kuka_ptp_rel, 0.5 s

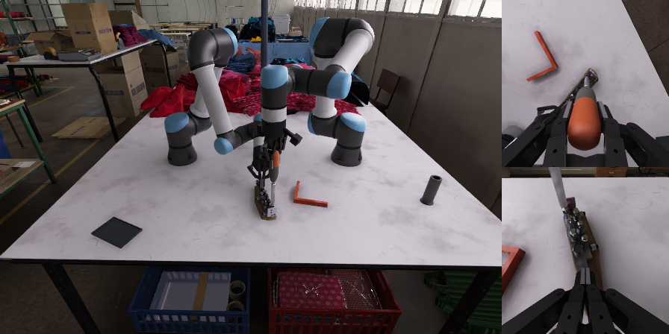R joints 55 26 134 188 125 -133, 348 -10 51, 69 0 -73, -1 -100 0, 0. L joints 30 12 92 103 91 83, 485 27 239, -2 2 -100, 80 -59 -3, 36. Camera 1267 -17 686, -85 -3 -52, -3 100 -1

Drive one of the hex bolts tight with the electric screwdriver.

L: PTP_REL {A1 0.00, A2 0.09, A3 0.37, A4 0.47, A5 0.00, A6 0.00}
L: GRIP(25.9)
